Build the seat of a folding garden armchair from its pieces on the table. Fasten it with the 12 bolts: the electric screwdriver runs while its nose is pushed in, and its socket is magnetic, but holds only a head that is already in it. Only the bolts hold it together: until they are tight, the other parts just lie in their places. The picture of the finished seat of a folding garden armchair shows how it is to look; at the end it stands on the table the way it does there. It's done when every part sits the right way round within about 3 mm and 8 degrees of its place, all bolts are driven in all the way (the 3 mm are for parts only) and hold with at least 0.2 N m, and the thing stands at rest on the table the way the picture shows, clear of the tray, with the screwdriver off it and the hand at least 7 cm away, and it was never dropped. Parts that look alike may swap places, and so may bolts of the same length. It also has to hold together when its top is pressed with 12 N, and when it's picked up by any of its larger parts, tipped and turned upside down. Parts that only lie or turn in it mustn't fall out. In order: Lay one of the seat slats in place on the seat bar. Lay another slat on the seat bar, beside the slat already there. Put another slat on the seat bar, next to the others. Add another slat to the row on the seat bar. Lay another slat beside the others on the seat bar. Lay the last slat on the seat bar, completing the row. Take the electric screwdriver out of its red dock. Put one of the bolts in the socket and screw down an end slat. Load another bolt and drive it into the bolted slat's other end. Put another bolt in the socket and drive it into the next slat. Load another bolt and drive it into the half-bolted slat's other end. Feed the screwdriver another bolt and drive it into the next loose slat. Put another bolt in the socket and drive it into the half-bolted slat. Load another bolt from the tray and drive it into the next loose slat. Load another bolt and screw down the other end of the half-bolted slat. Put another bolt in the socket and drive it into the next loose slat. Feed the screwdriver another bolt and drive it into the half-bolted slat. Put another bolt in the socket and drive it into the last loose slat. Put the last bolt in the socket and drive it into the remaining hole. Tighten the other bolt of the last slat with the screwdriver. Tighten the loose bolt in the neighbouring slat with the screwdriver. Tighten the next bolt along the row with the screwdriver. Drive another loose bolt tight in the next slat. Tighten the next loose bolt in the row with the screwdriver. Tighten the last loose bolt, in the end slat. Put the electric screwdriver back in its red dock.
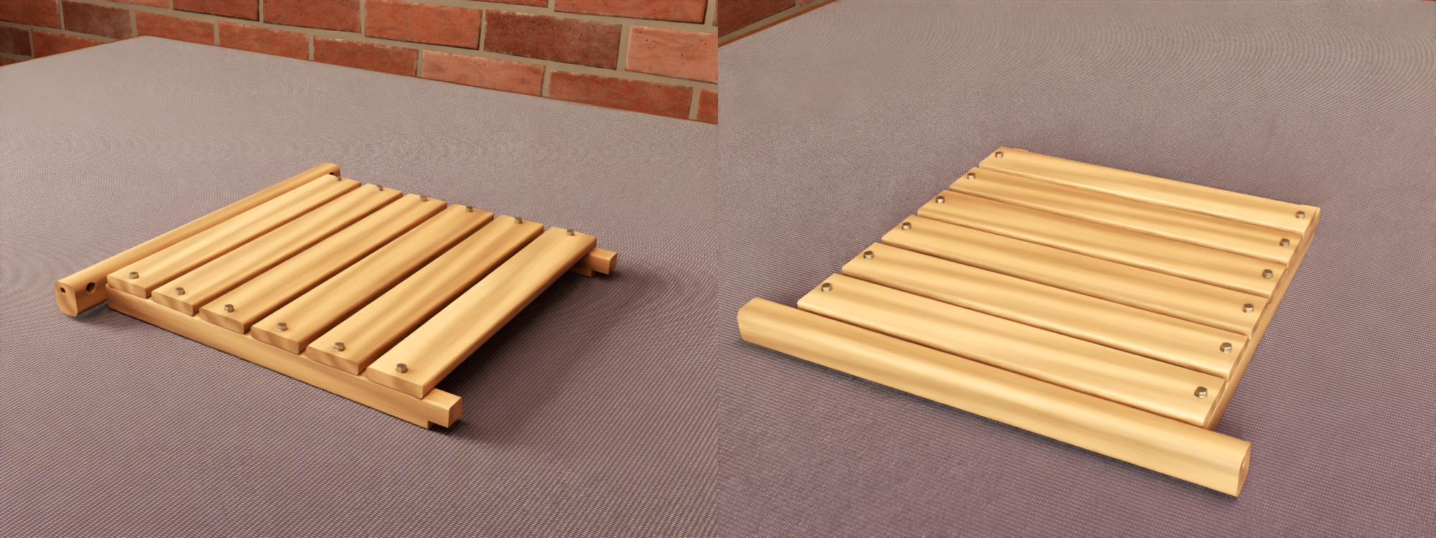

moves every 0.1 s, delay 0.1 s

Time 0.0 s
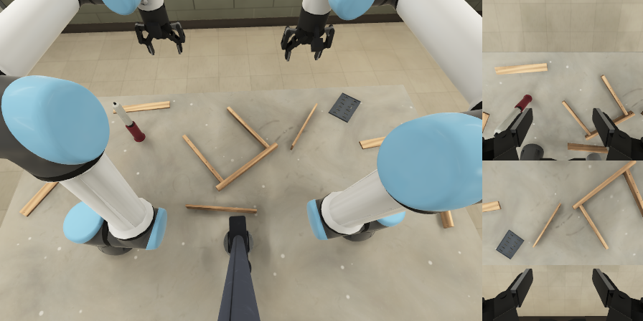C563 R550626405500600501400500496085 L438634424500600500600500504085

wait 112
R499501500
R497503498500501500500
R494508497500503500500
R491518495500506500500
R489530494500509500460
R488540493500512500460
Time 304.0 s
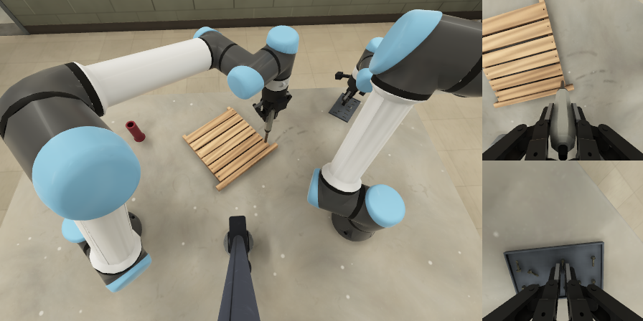C563 R623706428500600500569500572006 L526660374501600500591499541027

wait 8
R499500501
R498500501
R498501501
R499501501
R500501501
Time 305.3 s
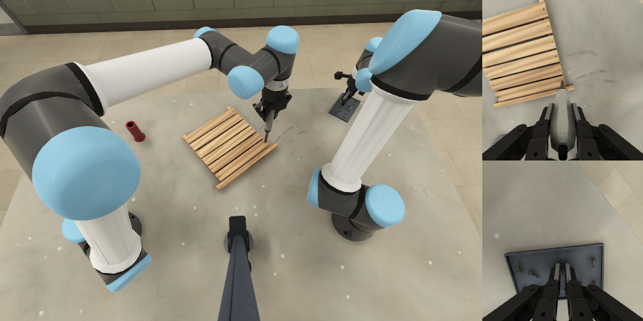C563 R622706428500600500569500572006 L526660374501600500591499541027

hold
R500501500
R500501500
hold
hold
hold
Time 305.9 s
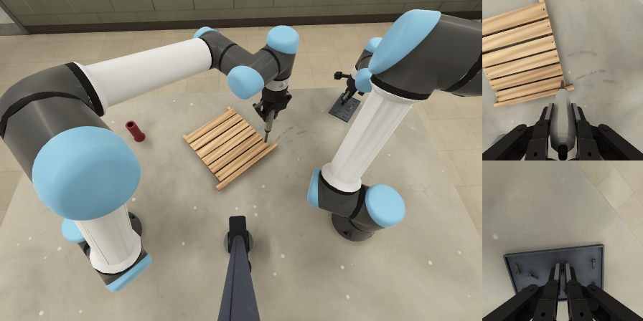C563 R622706429500600500569500572006 L526660374501600500591499541027

hold
hold
hold
hold
hold
hold
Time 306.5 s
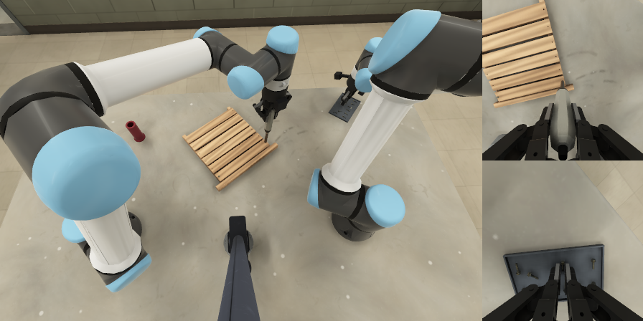C563 R622706429500600500569500572006 L526660374501600500591499541027

hold
hold
R500500500
hold
R500500500500500500495
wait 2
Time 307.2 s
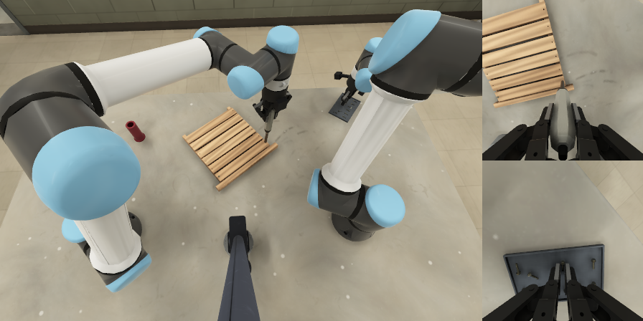C563 R622706429500600500569500572006 L526660374501600500591500541027

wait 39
R500499500
R500498500
R500494500 L500499500
R500487500
R499478499
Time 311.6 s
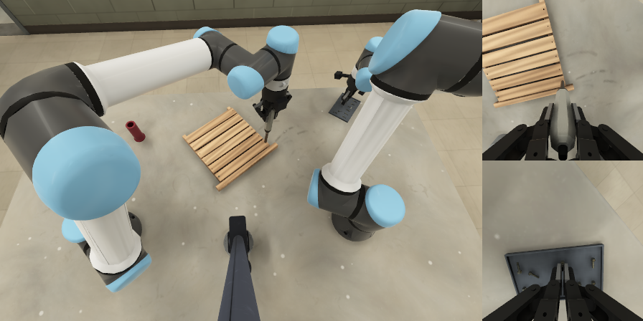C563 R622705429500600500569500572002 L526660374500600500591500541027

R494472499500499500500
R486470498499497502500 L500500499
R475472495499494504500
R466477493499490506500 L499500500
R458482493499486507500 L499500500
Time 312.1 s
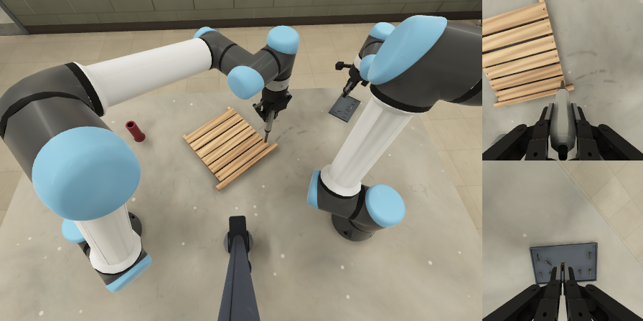C563 R618693428498600500567501574002 L526660374500600500591500541027

R453487492498484509500 L499500499
R451490491498484510500 L500501498
R450492491498483511500 L501501499
R450495491499483511500 L502501500
R450497490499483511500 L502501502
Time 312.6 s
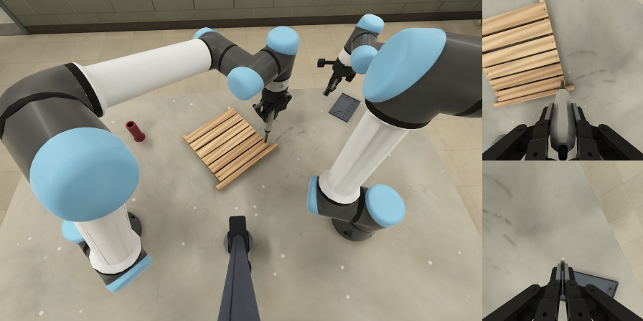C563 R591684423483598495540511591002 L526660374500600501591499541027

R450498490499484511500 L500501502
R450498490499484511500 L498501502
R450499490499484512500 L497501500
R451500491499484512500 L498501498
R451501490499484512500 L500501497
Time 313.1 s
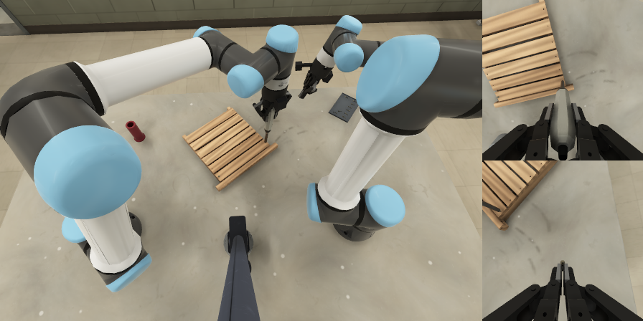C563 R564682418467594487508517598002 L526660374501600499591499541027

R450502490499484512500 L502501497
R451503490499484513500 L503501499
R451504490499485513500 L503501501
R451505490499485513500 L501501503
R451507489499485513500 L498501504
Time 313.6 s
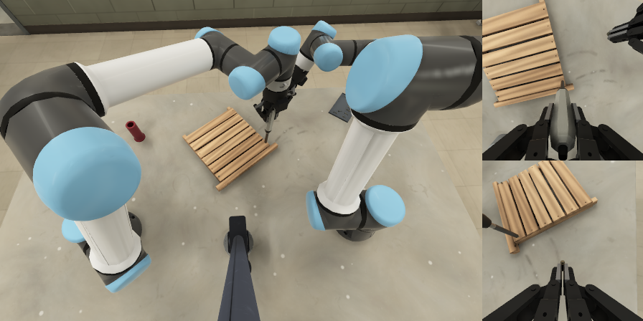C563 R537683413454585474475516595002 L527660374500600500591500541027

R452509489500486514500 L496501502
R452510489500486514500 L496501499
R452511489499486514500 L498501496
R454513489499488514500 L501501495
R459517490499490512500 L502501498
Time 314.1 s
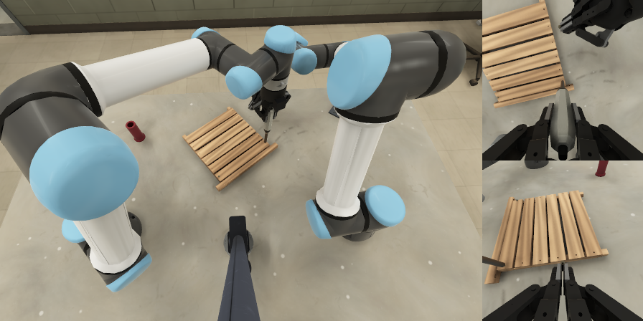C563 R511688408445572459447507584002 L526660374501600500591499541027

R466518491500493509500 L502501500
R477518494500496505500 L501502502
R486517497 L500503501
R494513499500500501500 L500504500
R498509499 L500504500
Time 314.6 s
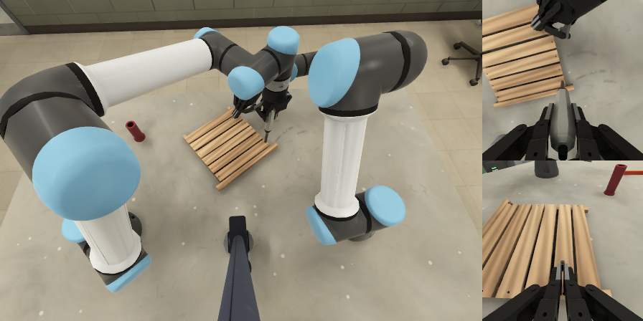C563 R495697404441565451436500577002 L526661374500600500591500541027

R500507500
R500505500 L500503500
R500503500
R500504500 L500504500
hold
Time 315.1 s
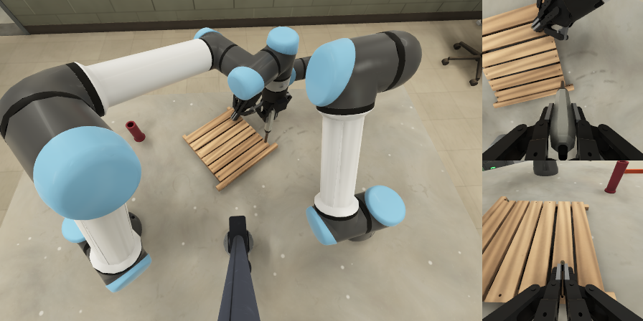C563 R494699404441564452436499577002 L526661374500600500591500541027

hold
hold
hold
L500504500
hold
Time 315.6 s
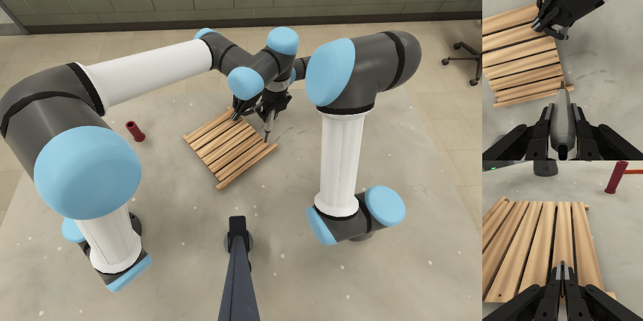C563 R494699404440564451436500577002 L526661374500600500591500541027

hold
hold
hold
hold
hold
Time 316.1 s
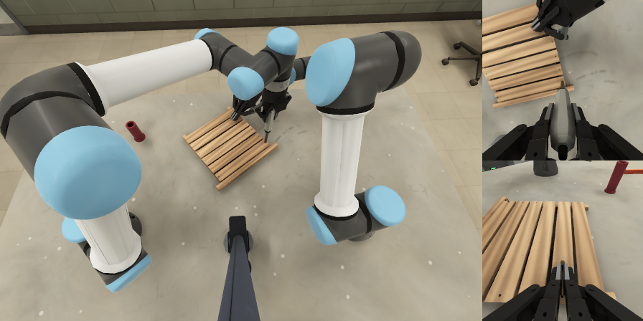C563 R494699404440564451436500577002 L526661374500600500591500541027

hold
hold
hold
hold
hold
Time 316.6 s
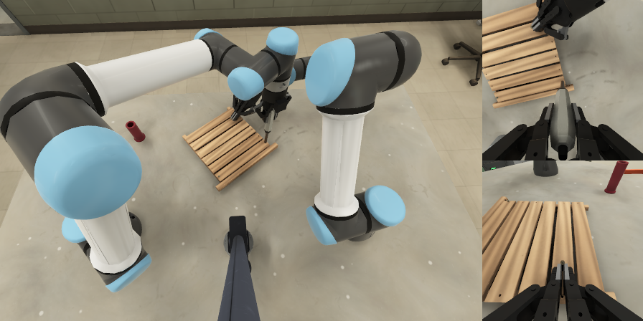C563 R494699404440564451436500577002 L526661374500600500591500541027

hold
hold
hold
hold
hold
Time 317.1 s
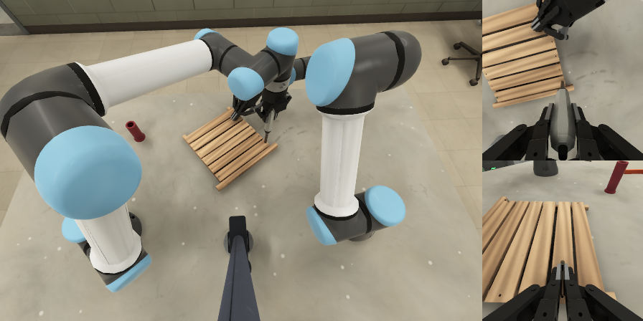C563 R494699404440564451436500577002 L526661374500600500591500541027

hold
hold
hold
hold
hold
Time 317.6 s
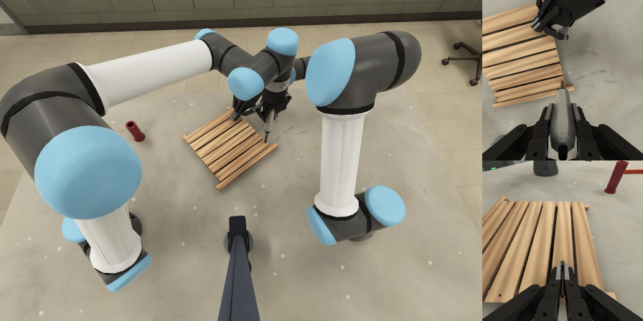C563 R494699404440564451436500577002 L526661374500600500591500541027

hold
hold
L500503500
hold
hold
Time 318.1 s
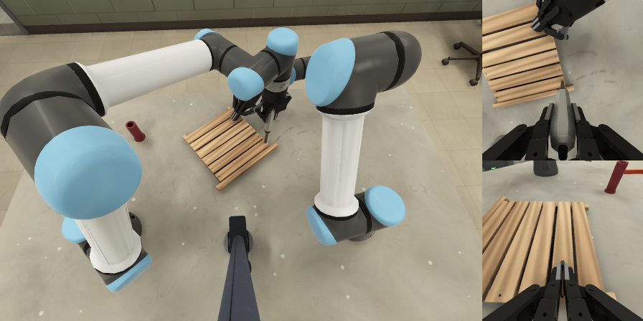C563 R494699404440564451436500577002 L526662374500600500591500541027

L500503500
hold
hold
L500504499
hold
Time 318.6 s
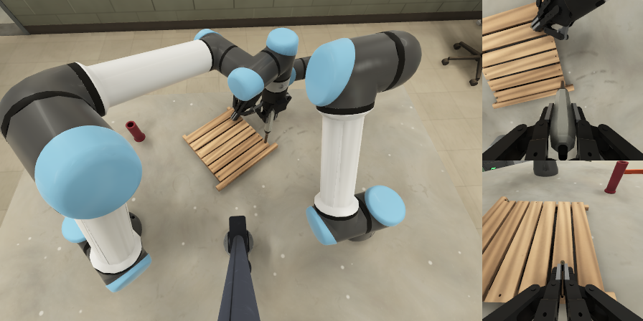C563 R494699404440564451436500577002 L526662374500600500591500541027

hold
L500503500
hold
hold
hold
